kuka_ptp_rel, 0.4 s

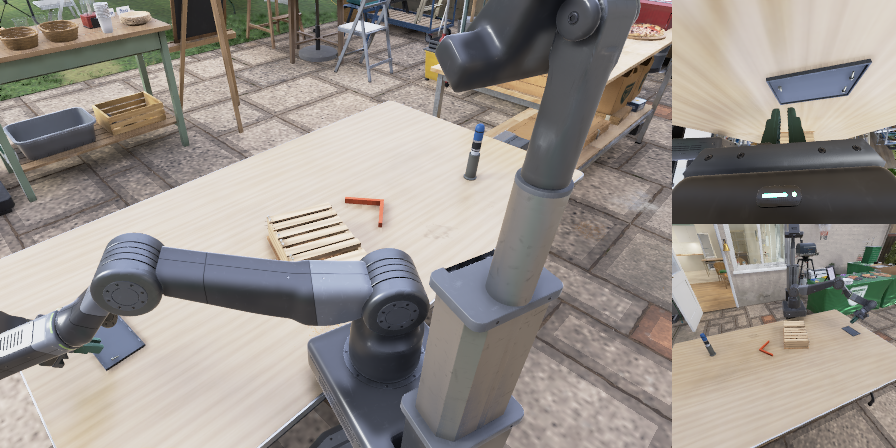R joints -71 83 29 -22 105 -30, 392 540 827, 15 -66 -73, 98 22 0, 10. Torso joints 473. Base. Camera -409 348 1645, 71 -36 -61, -45 -89 0

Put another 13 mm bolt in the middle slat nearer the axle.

PTP_REL {A1 -0.76, A2 5.18, A3 -8.03, A4 -0.12, A5 4.93, A6 0.64}
